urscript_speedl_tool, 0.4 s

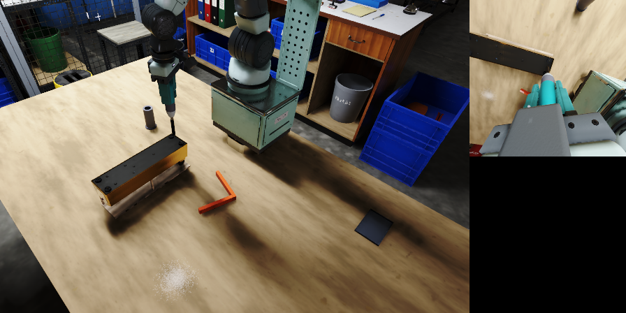R -180 503 792, 0 100 0, 23 0 97, 32. Camera 790, 3 68 73, 100 -4 0

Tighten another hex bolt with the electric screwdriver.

speedl(in_tool([-0.040, -0.027, -0.004, 0.00, 0.00, 0.00]), a=5)
rq_move(251)
